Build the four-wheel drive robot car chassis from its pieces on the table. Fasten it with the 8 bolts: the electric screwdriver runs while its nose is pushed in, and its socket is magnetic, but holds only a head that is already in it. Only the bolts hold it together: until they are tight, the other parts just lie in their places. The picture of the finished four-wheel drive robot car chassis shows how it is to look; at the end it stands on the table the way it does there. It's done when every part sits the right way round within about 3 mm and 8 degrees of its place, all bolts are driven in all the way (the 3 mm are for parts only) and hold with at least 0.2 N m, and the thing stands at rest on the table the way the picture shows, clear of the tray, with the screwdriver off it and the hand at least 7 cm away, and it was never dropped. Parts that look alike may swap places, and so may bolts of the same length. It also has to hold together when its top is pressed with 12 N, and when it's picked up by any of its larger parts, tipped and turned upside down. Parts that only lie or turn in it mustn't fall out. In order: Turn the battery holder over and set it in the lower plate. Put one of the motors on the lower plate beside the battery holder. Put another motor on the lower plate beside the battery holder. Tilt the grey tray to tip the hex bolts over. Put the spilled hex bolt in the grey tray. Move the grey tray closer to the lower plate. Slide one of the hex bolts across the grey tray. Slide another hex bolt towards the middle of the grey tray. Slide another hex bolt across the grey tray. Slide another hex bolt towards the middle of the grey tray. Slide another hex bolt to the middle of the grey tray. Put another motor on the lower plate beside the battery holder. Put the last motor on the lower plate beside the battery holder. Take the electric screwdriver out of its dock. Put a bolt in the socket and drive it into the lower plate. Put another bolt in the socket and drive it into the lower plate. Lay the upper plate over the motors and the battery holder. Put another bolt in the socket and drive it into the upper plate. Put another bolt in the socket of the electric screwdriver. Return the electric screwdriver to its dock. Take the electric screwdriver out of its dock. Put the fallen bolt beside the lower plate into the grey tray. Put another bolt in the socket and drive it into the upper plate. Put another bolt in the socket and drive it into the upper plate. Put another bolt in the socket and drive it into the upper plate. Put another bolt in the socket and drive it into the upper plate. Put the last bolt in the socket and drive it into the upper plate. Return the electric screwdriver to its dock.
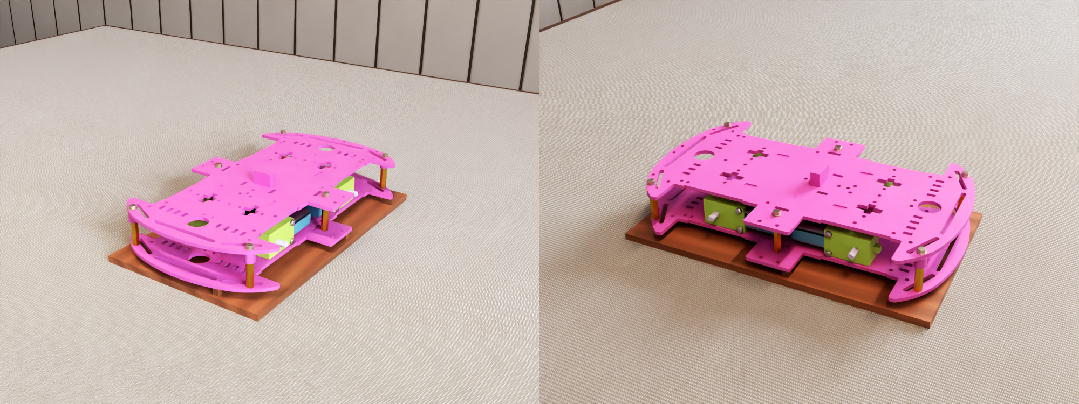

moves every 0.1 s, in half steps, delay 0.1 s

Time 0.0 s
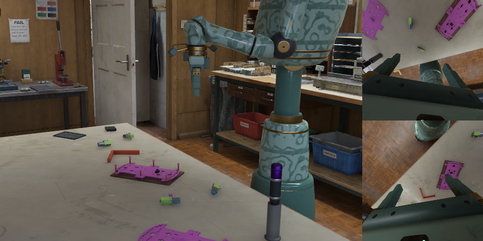C513 R516566725500600500501500400110e587522731 L516564629499600499501501600110e585522621

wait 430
R496490503500500502500 L495490497500500502500
R487472506501500506500 L485472492501500506500
R475452510500500510500 L474454488500500510500
R464434516500500514500 L465438485500500514500
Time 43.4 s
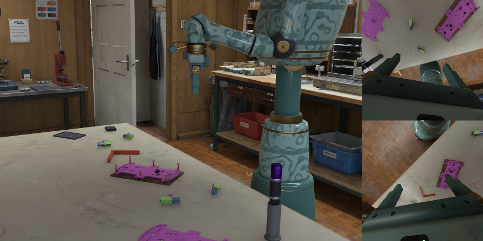C513 R514561726495600500501500400110e586522730 L513558628495600499501501600110e584522622

R458424519500500516500 L459430484500500516500
R458424519500500516500 L457428484498500516500
R456420519500500516500e463488494 L457426482498500516500
R459420520500500516500e460488502 L459424482500500516500
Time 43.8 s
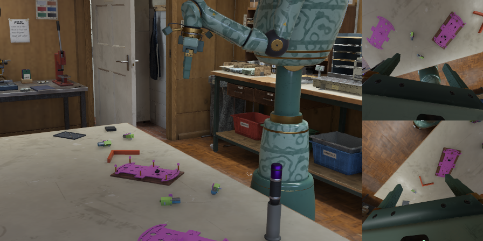C513 R504543730482598500501500400110e579519727 L503542624482598499501501600110e577519625

R459420520500500516500 L459422484500500516500
R457420521500500516500 L459422480499500518500e458482504
R456422519501500518500 L459426480499500518500
R460424516500500516500 L461430482500498516500
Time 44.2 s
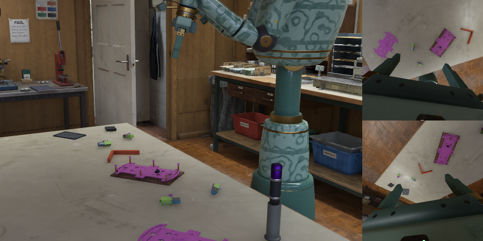C513 R495526735470595500501500400110e569515726 L494525620469595499501501600110e568515627

R468432515500500514500 L465438485500498514500
R477452512502500510500 L474454490500500510500
R487474508501500506500 L487472494
R496488503 L495486497
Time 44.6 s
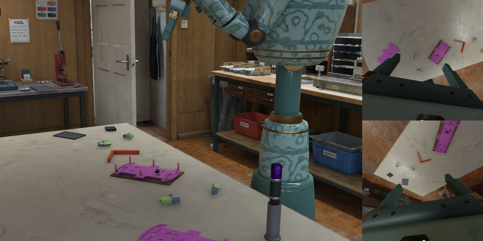C513 R489515737463593500501501400110e562511724 L488516617462593500500500600110e561511629

Le498502490
Re502504510 L502500500500500502500
R500500500
hold
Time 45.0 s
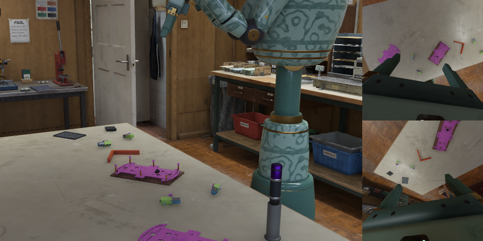C513 R489515738462593500501501400110e562512725 L488515617462592500500500600110e561512627

hold
hold
hold
hold
hold
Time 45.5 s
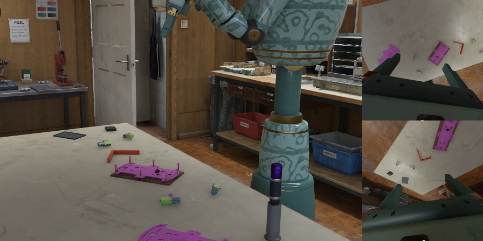C513 R489515738462593500501501400110e562512725 L488515617462592500500500600110e561512627

B501498501
B502493504
B503486507
L499498506 B505480510
B507475513
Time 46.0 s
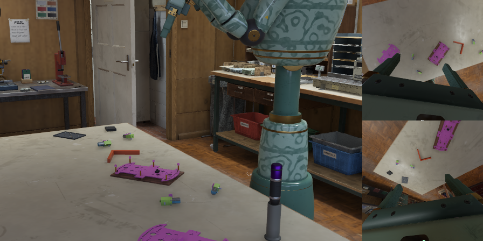C513 R487515739462593500503501400110e559512730 L488515619462592499499500600110e560512632

B509469516
B511463519
B512459522
B513455524
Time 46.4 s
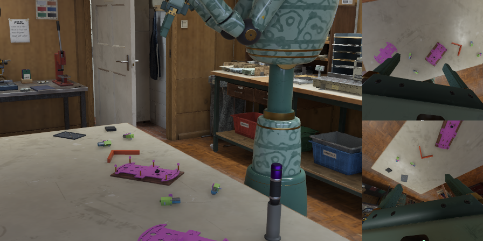C513 R480515748462593498508501400110e552512743 L487515628462592497494500600110e558512645

B515450526
B516447527
B516445529
B517442531
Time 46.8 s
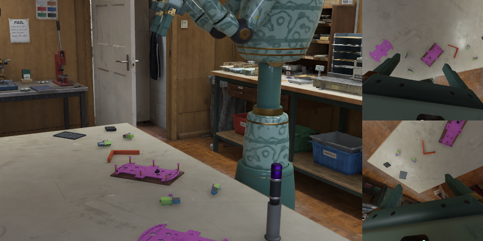C513 R465515762463593494517501401110e539512761 L484515643462592494484500599110e554512664

B518441531
B518439531
B518437532
B518439532
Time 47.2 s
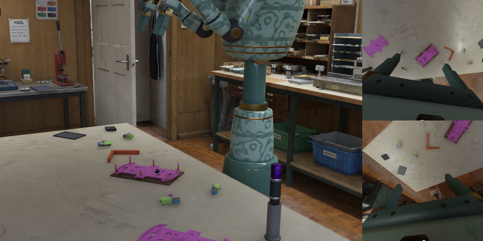C513 R449515775464593491527501404110e523512781 L480515658463592490475500597110e547512686

B519439533
B518441531
B517443530
B517444529
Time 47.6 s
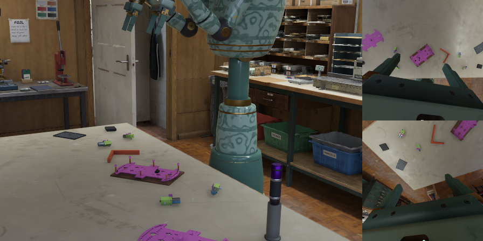C513 R432515785465593487536501407110e505512799 L474515672464592486465500594110e538512707

B515448527
B514451525
B513456523
B512460521
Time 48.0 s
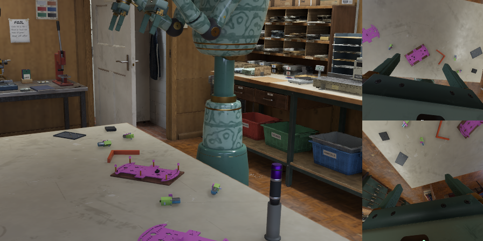C513 R419515793466593484543501410110e489512813 L468515683465592484459501591110e529512723

B510465518
B508470516
B506476513
B505482509
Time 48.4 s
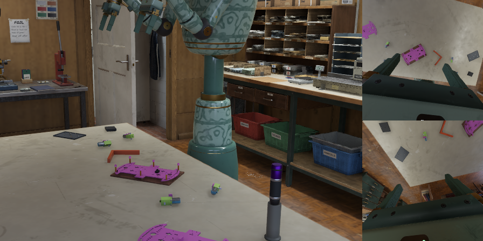C513 R408515797467593483548500412110e478512820 L464515690466592482454501589110e523512733

B504488506
B502493503
hold
hold
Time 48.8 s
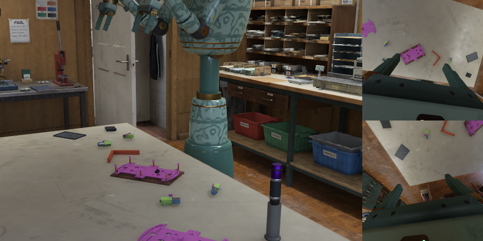C513 R405515798467593482549501413110e475512822 L462515692467592481452501588110e522512736

hold
hold
hold
hold
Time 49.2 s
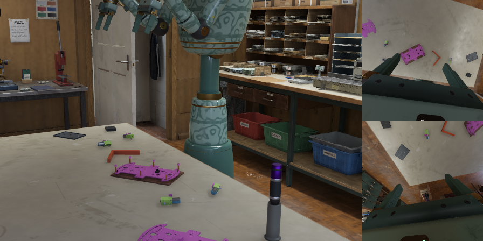C513 R406515798467593482549501413110e475512822 L463515692466592481452500588110e522512736

hold
hold
hold
hold
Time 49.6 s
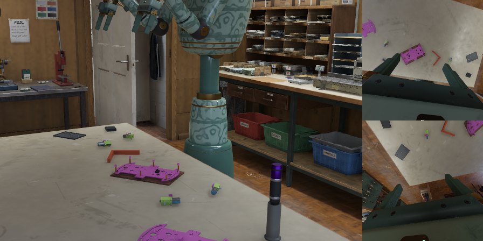C513 R406515798467593482549501413110e475512822 L463515692467592481452500588110e522512736

hold
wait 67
R500504500 L500504500
R500510500e500512500 L500510500e500512500
R502518502e501520496 L502518500e496520503
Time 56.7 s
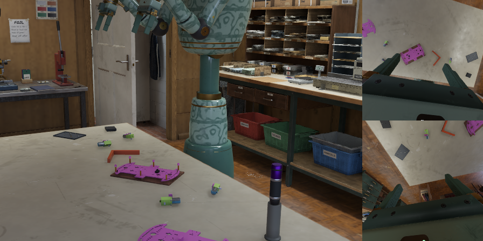C513 R406516798467593482549501413110e475513823 L462516692466592481452500588110e522513735

R500524502e501526496 L502524500e496526503
R500528500e500530498 L500528502e498530500
R500534500e500536498 L500534502e498536500
R502540500e500542498 L500540500e498542500
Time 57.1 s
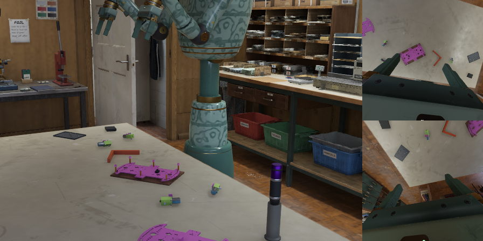C513 R406523798467593482549501413110e475520822 L463523692467592481452500588110e522520735

R502546500e500548498 L500546500e498546502
R500550500e500552498 L500550500e498552502
R500556500e500558498 L502556500e498558500
R500560502e497566496 L502560500e496566501
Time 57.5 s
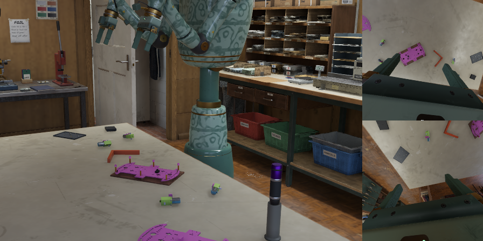C513 R405534798467593482549501413110e476530823 L462534692467592481452500588110e522530736

R502566502e495574493 L500564500e492574499
R502566500e490582489 L500566502e486582498
R500570500e486594486 L502572502e481594497
R500574502e481604481 L502574500e475604496
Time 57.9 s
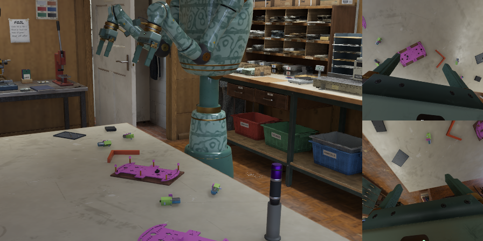C513 R405552798467593482549501413110e478542824 L462552692467593482452500588110e525542737

R502574502e476616475 L502574500e467614493
R502576500e471626470 L500576502e460626492
R502578500e464638465 L500576502e452638489
R502576500e459650460 L502576502e444650488
